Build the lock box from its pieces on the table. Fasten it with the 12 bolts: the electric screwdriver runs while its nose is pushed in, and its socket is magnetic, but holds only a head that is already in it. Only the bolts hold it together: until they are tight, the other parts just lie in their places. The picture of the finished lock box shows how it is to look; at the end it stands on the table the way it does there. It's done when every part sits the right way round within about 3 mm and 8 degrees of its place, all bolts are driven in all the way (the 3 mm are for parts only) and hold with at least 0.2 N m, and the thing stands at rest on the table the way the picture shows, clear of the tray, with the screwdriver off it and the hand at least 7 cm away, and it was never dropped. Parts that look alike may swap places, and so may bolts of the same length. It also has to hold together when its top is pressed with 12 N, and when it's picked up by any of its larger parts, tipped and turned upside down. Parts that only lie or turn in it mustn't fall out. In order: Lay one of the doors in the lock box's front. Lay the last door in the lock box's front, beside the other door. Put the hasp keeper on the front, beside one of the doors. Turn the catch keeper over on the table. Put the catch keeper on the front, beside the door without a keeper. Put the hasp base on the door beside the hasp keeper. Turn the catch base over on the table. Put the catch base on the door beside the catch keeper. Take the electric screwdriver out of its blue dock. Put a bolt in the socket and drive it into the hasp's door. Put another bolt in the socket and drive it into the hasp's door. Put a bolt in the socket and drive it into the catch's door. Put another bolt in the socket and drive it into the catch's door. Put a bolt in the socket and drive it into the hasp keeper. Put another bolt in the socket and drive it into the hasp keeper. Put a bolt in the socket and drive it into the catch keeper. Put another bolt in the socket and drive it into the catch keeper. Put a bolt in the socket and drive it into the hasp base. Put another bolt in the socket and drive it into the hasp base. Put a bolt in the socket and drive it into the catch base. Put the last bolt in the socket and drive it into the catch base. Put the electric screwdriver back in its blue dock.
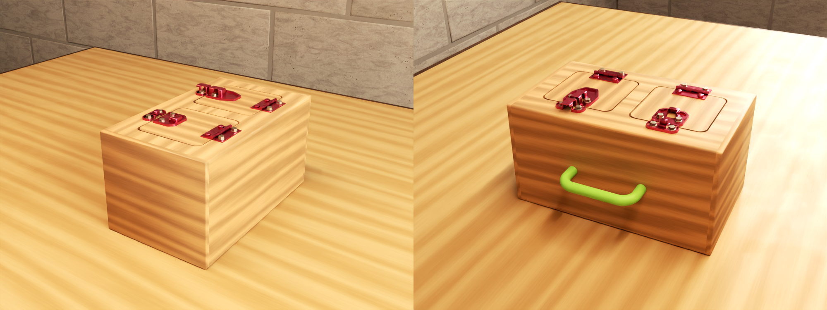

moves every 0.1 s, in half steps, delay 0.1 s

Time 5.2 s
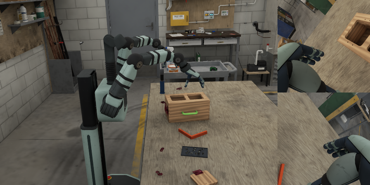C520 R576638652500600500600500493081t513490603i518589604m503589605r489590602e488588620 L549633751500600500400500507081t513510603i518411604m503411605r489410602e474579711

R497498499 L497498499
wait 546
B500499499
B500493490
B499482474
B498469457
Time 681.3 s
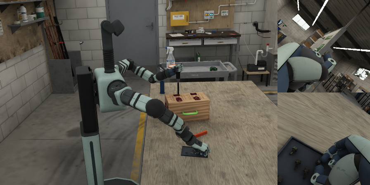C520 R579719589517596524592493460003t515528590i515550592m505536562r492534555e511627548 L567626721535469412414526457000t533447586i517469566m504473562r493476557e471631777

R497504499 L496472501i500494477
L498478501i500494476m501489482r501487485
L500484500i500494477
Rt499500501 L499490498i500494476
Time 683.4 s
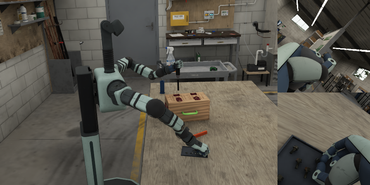C520 R579720589518595524592493460000t515533589i516545591m506536555r492534550e511628549 L566620721535469412414526457000t533447586i517469566m505473562r493476557e469628778

Rt501506497r500501498 Li500494476
Li500494477
Rm500501499r500501499 Li500494476
R498502501 Li500494477
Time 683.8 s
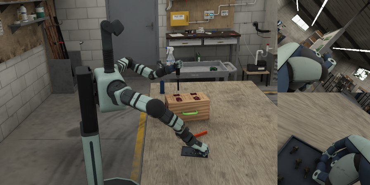C520 R579720589518595524592493460000t515533589i517545591m506538553r492535547e511628549 L566620721535469412414526457000t533447586i517469566m505473562r493476557e469628778

Li500494476
R498500501
R498498501
R498494501
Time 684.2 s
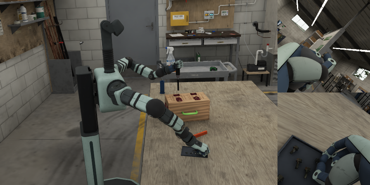C520 R579720589518596524592493460000t515534589i517545591m506538553r492536547e512628549 L566620721535469412414526457000t533447586i517469566m505473562r493476557e469628778

R497490499
R496486499 Lm500489482
R496484501
R498486501 Li501494477
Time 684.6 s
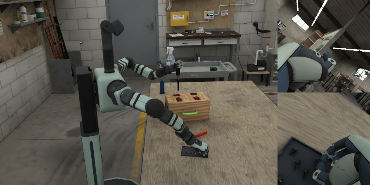C520 R579718589517596524592493461000t515534589i517545591m506538553r492536547e511627548 L566620721535469412414526457000t533447586i517469566m505473562r493476557e469628778

R500490500 Li501494476
Li501494477
Li500494476
Li500494477
Li500494476
Li500494477
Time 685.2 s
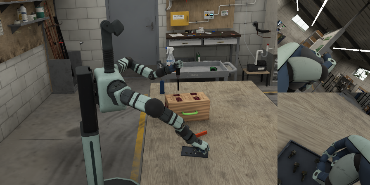C520 R579717589518596524592493460000t515534589i517545591m506538553r492536547e510627548 L566620721535469412414526457000t533447586i517469566m505473562r493476557e469628778

Li500494476
Li500494477
Li500494476m501489482
Li500494477
Li500494476
Li500494477
Li500494476
Li500494477
Ri500494496 Li500494476
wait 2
Ri501494497
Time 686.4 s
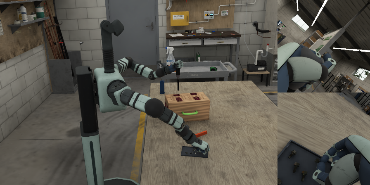C520 R579717589518596524592493460000t515534589i516545591m506538553r492536547e510627548 L566620721535469412414526457000t533447586i517469566m505473562r493476557e469628778

hold
Lr501488483
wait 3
Li501494477
Li501494476
Li501494477m500489482
Li500494476
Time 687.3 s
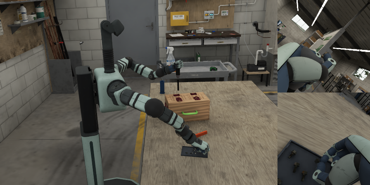C520 R579717589518596524592493460000t515534589i516545591m506538553r492536547e510627548 L566620721535469412414526457000t533447586i517469566m505473562r493476557e469628778

Li500494477
Li500494476
Li500494477r501487484
Li500494476
Li500494477
Li500494476
Li500494477
Li500494476
Li500494477
Li500494476
Li500494477
Li500494476
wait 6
Li501494477m501489483
Li501494476
Li501494477
Li500494476
Li500494477
Li500494476
Li500494477
Li500494476
Li500494477
L498496501i500494476
R498494501 L497490499i500494477
R499488504504500499500 L499484496i500494476
R505478515509498497500 L503476489500496500500i500494477
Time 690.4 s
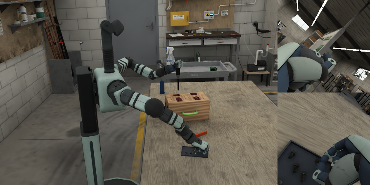C520 R579716590518595525592493460000t515534589i516545591m506538553r492536547e510626547 L567619721535469412414526457000t533447586i517469566m505473562r493476557e469627778

R515468531515494493500 L508470478500490500500i500494476
R527458548524492490500 L518462465502484499500i500494477
R534452563532490489500 L526456451502480499500i500494476
R539448573539488489500 L532454439501474502500i500494477m500489482
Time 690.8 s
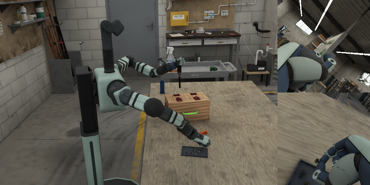C520 R584709598521590538593493463000t515534589i516545591m506538553r492536547e509626547 L570613716542469415418527450000t533447586i517469566m505473562r493476557e472625776

R539448580540486489500 L534454432501470502500i500494476
R539448578540486489500 L535456427502470499500i500494477
R539446578542486488500 L534458425502470499500i500494476e575490441
R536444576543488490500e527514525 L535460429500470500500
